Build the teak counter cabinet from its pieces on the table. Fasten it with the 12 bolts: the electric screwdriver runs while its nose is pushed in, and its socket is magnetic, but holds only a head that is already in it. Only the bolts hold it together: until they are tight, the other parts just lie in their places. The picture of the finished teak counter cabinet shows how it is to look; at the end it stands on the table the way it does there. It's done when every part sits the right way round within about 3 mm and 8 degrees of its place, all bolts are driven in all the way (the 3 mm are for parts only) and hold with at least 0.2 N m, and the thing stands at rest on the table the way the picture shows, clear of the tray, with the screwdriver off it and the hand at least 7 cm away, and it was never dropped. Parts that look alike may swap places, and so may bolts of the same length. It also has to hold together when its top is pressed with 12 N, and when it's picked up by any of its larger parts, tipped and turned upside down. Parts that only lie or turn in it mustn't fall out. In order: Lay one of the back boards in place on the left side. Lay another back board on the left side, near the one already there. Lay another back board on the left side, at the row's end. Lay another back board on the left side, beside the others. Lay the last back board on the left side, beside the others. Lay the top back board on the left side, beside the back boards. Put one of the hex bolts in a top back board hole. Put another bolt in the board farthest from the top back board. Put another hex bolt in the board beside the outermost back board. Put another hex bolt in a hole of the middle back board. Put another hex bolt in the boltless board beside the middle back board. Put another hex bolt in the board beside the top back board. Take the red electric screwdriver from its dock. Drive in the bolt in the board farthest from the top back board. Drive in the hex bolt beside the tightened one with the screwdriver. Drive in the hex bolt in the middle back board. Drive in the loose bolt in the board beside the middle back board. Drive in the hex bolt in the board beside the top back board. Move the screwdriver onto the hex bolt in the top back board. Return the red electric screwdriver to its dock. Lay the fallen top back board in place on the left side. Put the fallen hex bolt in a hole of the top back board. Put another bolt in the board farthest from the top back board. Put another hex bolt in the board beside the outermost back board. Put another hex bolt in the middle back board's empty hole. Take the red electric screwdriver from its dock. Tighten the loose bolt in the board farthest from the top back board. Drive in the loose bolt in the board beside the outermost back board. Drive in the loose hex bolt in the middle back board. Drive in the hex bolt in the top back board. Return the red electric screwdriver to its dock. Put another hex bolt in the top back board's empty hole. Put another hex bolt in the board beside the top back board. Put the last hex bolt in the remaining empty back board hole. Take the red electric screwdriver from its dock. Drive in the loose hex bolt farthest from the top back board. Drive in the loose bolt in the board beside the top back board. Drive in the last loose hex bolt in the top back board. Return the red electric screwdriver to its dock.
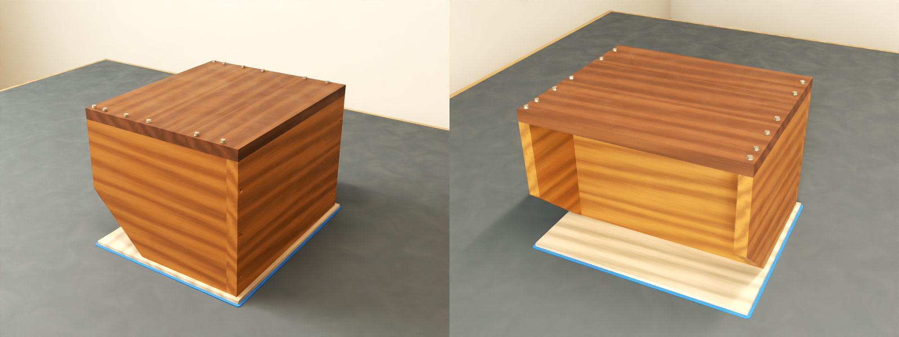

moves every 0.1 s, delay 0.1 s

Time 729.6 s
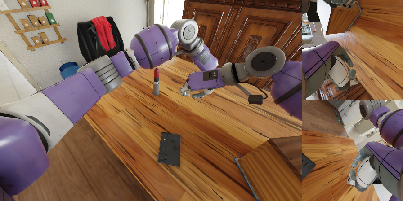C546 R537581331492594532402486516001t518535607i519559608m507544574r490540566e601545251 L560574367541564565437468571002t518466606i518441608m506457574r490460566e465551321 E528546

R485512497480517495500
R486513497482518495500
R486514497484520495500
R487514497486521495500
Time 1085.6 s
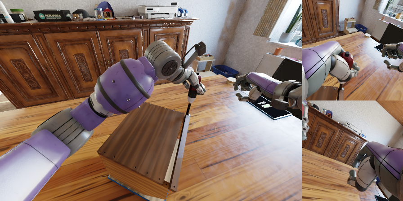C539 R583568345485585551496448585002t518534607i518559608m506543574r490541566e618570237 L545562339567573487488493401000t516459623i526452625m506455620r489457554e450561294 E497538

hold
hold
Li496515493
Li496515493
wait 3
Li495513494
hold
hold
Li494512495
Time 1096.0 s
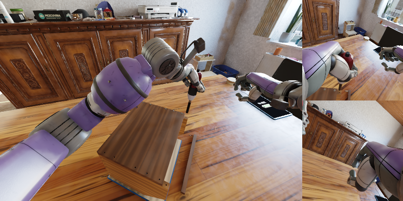C539 R583568345485585551496448585002t518534607i518559608m506543574r490541566e618570237 L545559339568572489488496401000t515460623i520451625m506455620r489457554e448561293 E497538

hold
Li496509496
Lt498472487i496508497
Li496509496
L500501499i496514494
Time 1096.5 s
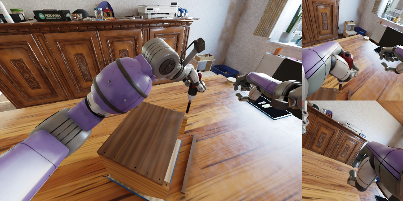C539 R583568345485585551496448585002t518534607i518559608m506543574r490541566e618570237 L545559339568572489488496401000t515460623i523451625m506455620r489457554e448561293 E497538

hold
L499501499
hold
hold
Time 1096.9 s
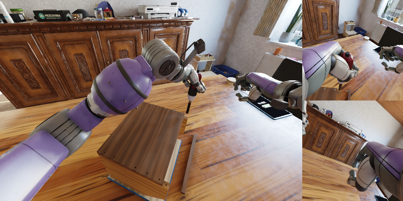C539 R583568345485585551496448585002t518534607i518559608m506543574r490541566e618570237 L545559338568572489488496401000t515460623i523451625m506455620r489457554e448562293 E497538

hold
hold
hold
hold
Lt497473487
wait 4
Li497513494
hold
hold
hold
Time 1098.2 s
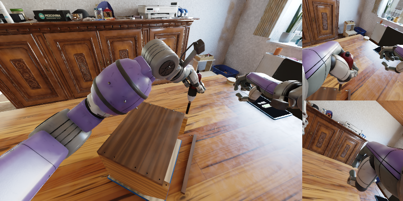C539 R583568345485585551496448585002t518534607i518559608m506543574r490541566e618570237 L545559338568572489488496401000t515460623i522452625m506455620r489457554e448562293 E497538

Li498511495
hold
Li497510496m498514487
Li496506497
Li496507497
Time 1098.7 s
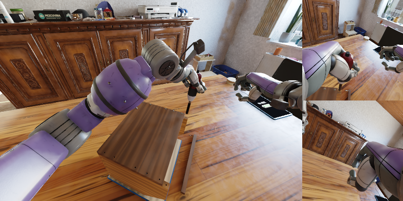C539 R583568345485585551496448585002t518534607i518559608m506543574r490541566e618570237 L545559338568572489488496401000t515460623i525454624m506455620r489457554e448562293 E497538

Lt497473487i496510495
Li496510496
hold
hold
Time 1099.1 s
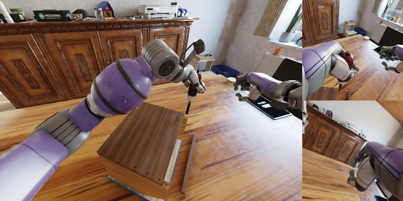C539 R583568345485585551496448585002t518534607i518559608m506543574r490541566e618570237 L545559338568572489488496401000t515459623i523452625m506455620r489457554e448562293 E497538

Li497514494m498514488
hold
Li498516493
Lt497472487i501517492
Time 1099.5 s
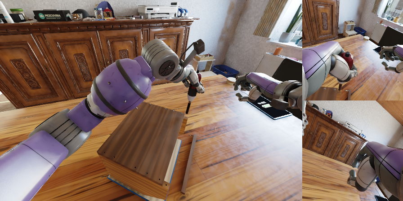C539 R583568345485585551496448585002t518534607i518559608m506543574r490541566e618570237 L545559338568572489488496401000t515460623i517450625m506456620r489457554e448562293 E497538

hold
L501499500i497510496
L502499500i497504498m498514487
Li497506498
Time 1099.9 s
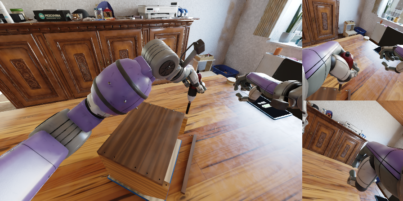C539 R583568345485585551496448585002t518534607i518559608m506543574r490541566e618570237 L545559338568572489488496401000t515460623i525454624m506455620r489457554e448562293 E497538

Li496512495
hold
Li495510495
Li494509496
hold
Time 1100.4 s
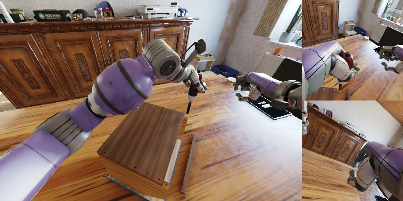C539 R583568345485585551496448585002t518534607i518559608m506543574r490541566e618570237 L545559338568572489488496401000t515460623i525453625m506455620r489457554e449562293 E497538

Li497509496
Li497512495
hold
hold
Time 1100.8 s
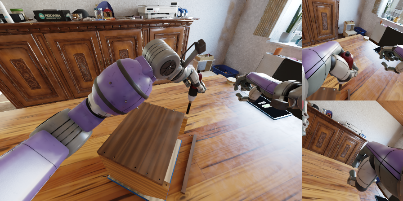C539 R583568345485585551496448585002t518534607i518559608m506543574r490541566e618570237 L545559338568572489488496401000t515459623i521451625m506455620r489457554e449562293 E497538

Li498516493
hold
Lt496473487i498515493
Li497512495
Li497510496
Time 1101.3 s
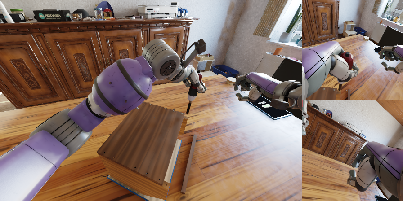C539 R583568345485585551496448585002t518534607i518559608m506543574r490541566e618570237 L545559338568572489488496401000t515459623i523452625m506455620r489457554e449562293 E497538

hold
Li496512495
Li497513494
Li497514494
Li497511495
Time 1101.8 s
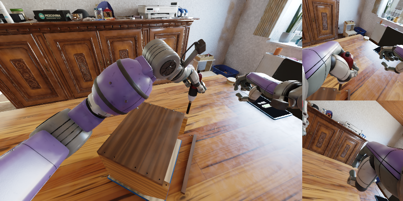C539 R583568345485585551496448585002t518534607i518559608m506543574r490541566e618570237 L545559338568572489488496401000t515459623i525453625m506455620r489457554e449562293 E497538

Li496505498
hold
Li496508497
Li496512495
Li496513494
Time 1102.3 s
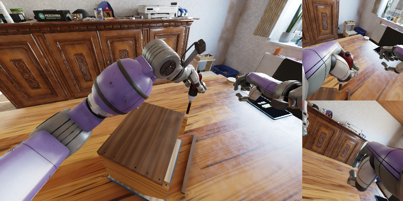C539 R583568345485585551496448585002t518534607i518559608m506543574r490541566e618570237 L545559338568572489488496401000t515459623i524450626m506455620r489457554e449562293 E497538

hold
Li496508497
L499500499i497504499
L499501499i496505498
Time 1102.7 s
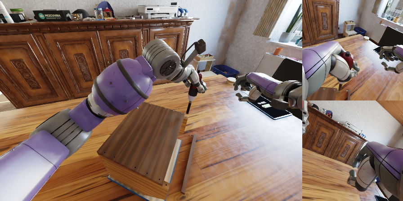C539 R583568345485585551496448585002t518534607i518559608m506543574r490541566e618570237 L545559338568572489488496401000t515459623i525454624m506455620r489457555e449562293 E497538

L499503500i495510496
L500504500i495513494
L500504500
L500503500t497473487i495508496
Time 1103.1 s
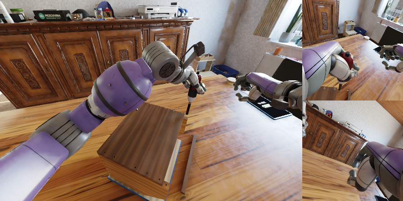C539 R583568345485585551496448585002t518534607i518559608m506543574r490541566e618570237 L545561338568572489488496401000t515459623i526453625m506455620r489457554e448563293 E497538

Li496504498
hold
L499500500i497508497
Li497509496
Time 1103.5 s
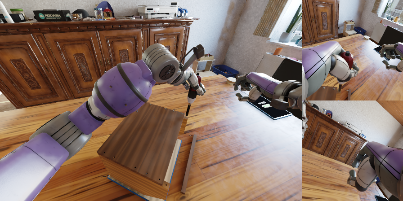C539 R583568345485585551496448585002t518534607i518559608m506543574r490541566e618570237 L545562338569572489488496401000t515459623i524452625m506455620r490457555e448563292 E497538

L500500500i496510496
hold
hold
Li496514494
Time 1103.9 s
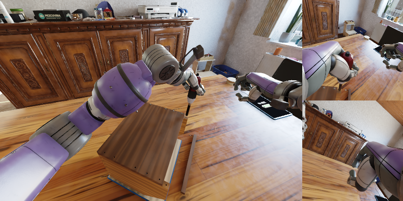C539 R583568345485585551496448585002t518534607i518559608m506543574r490541566e618570237 L545562338568572489488496401000t515459623i523451625m506455620r489457555e448564292 E497538

hold
L500500500
hold
hold
hold
hold
Lt496473487
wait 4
L500497499
L500495499
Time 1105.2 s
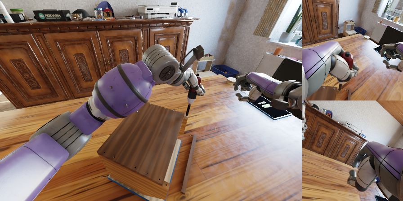C539 R583568345485585551496448585002t518534607i518559608m506543574r490541566e618570237 L545562338568572489488496401000t515459623i523451625m506455620r489457554e448564292 E497538

L500493500
L499493500
L499494500
L500496500
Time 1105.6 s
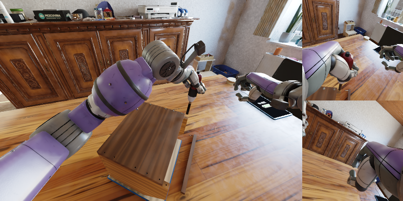C539 R583568345485585551496448585002t518534607i518559608m506543574r490541566e618570237 L545560338568572489488496401000t515459623i523451625m506455620r489457554e448562293 E497538

hold
L500499500i497513494
hold
Li495511495
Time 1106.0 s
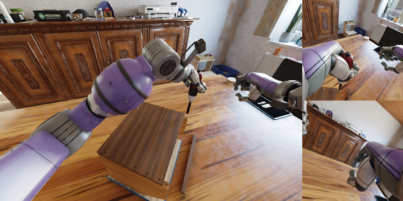C539 R583568345485585551496448585002t518534607i518559608m506543574r490541566e618570237 L545559338568572489488496401000t515460623i526452625m506455620r489457554e449562293 E497538

hold
Li497515493
Li498514494
Li498512495
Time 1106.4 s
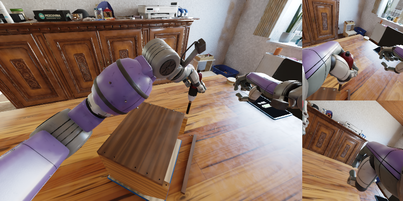C539 R583568345485585551496448585002t518534607i518559608m506543574r490541566e618570237 L545559338568572489488496401000t515459623i523452625m506455620r489457555e449562293 E497538

Li497510495
Li496512494
Li496507497
Li497508497
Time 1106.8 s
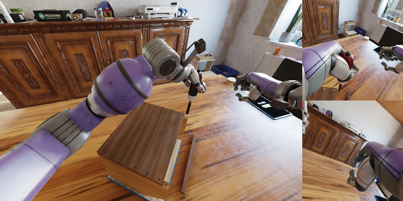C539 R583568345485585551496448585002t518534607i518559608m506543574r490541566e618570237 L545559338568572489488496401000t515459623i523453624m506455620r489457555e449562293 E497538

Li498510496
hold
Li496512495
Li495509496
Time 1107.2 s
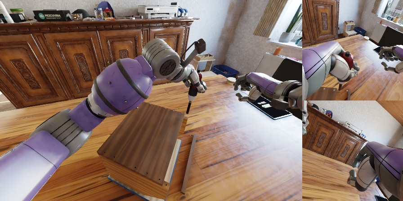C539 R583568345485585551496448585002t518534607i518559608m506543574r490541566e618570237 L545559338568572489488496401000t515459623i526452625m506455620r489457555e449562293 E497538

hold
Li495512495m498514488
Li495514494
hold
Li498517492
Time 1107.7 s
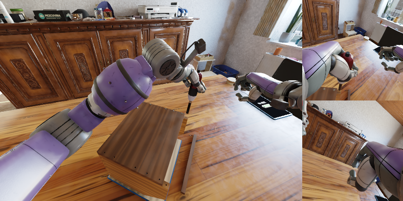C539 R583568345485585551496448585002t518534607i518559608m506543574r490541566e618570237 L545559338568572489488496401000t515459623i520450626m506455620r489457554e449562293 E497538

Li501519491
Li499517492
Li498509496m498514487
Li498507497
Li497506498
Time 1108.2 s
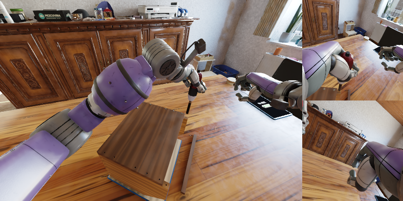C539 R583568345485585551496448585002t518534607i518559608m506543574r490541566e618570237 L545559338568572489488496401000t515459623i524453625m506455620r489457555e449562293 E497538

Li497507497
Li496510496
Li495513494
hold
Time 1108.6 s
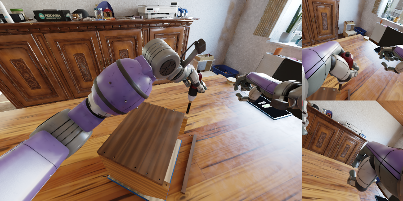C539 R583568345485585551496448585002t518534607i518559608m506543574r490541566e618570237 L545559338568572489488496401000t515459623i525450626m506455620r489457554e449562293 E497538

hold
Li499514494
Li499515493
Lt496473487i499517492
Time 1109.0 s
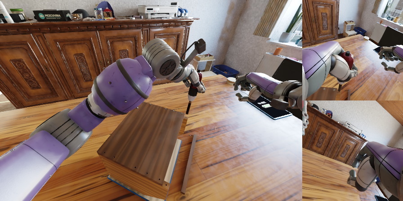C539 R583568345485585551496448585002t518534607i518559608m506543574r490541566e618570237 L545559338568572489488496401000t515459623i519451625m506455620r489457555e449562293 E497538

hold
Li498510496
Li498507497
hold
